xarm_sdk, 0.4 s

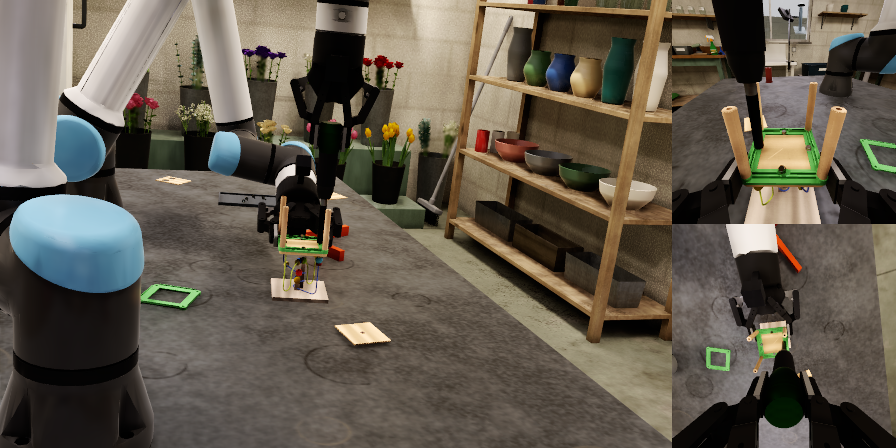R 415 -23 255, 0 0 -100, 96 -29 0, 34. L 392 6 81, -17 -95 -25, -98 17 0, 74. Camera 67 -1169 439, 30 92 -26, 95 -28 10
right.set_servo_cartesian([414.8, -23.3, 254.7, -179.9, 0.2, 73.3])
right.set_gripper_position(340)
left.set_servo_cartesian([391.8, 5.6, 80.9, -180.0, -75.2, -100.0])
left.set_gripper_position(735)

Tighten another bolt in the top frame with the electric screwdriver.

right.set_servo_cartesian([414.6, -23.6, 250.3, -180.0, 0.1, 72.0])
right.set_gripper_position(243)
left.set_servo_cartesian([391.9, 5.8, 81.0, -179.6, -75.2, -100.3])
left.set_gripper_position(641)
